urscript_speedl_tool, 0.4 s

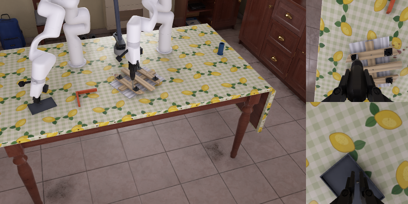R -656 1158 1359, -27 96 2, 9 0 100, 10. L -95 1007 1490, -4 100 -4, -55 1 84, 31. Camera 1961, 2 65 76, 100 -3 0

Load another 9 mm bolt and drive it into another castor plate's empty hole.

speedl(in_tool([0.000, 0.000, 0.000, 0.00, 0.00, 0.00]), a=5) # right
rq_move(227) # right
speedl(in_tool([0.000, 0.000, 0.002, 0.00, 0.00, 0.00]), a=5) # left
rq_move(255) # left
